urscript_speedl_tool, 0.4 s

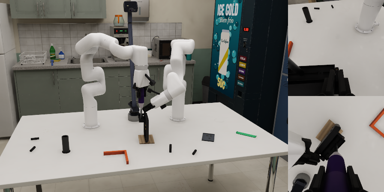R -14 467 1649, 0 100 0, -71 0 -71, 35. L 18 590 1726, -84 54 -3, -3 1 100, 7. Camera 785, 0 28 96, 100 0 0

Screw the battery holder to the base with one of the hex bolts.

speedl(in_tool([-0.001, -0.001, 0.003, 0.00, 0.00, 0.00]), a=5) # right
rq_move(255) # right
speedl(in_tool([0.002, 0.000, -0.001, 0.00, 0.00, 0.00]), a=5) # left
rq_move(229) # left
